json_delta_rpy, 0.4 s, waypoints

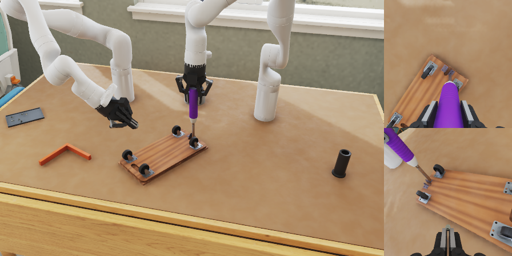R 415 -149 123, -23 64 -73, 92 -9 -37, 2. L 323 63 207, 1 -3 -100, 0 100 -3, 36. Camera 1430 303 868, -80 -18 -57, -22 98 0

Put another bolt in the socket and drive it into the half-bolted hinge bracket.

{"right": {"position": {"x": 10.0, "y": 58.2, "z": -13.9}, "rotation": {"roll": 8.0, "pitch": -14.6, "yaw": 14.6}, "grip": 0.00}, "left": {"position": {"x": -0.1, "y": -0.5, "z": -6.7}, "rotation": {"roll": -0.1, "pitch": -0.1, "yaw": 0.0}, "grip": 0.31}}
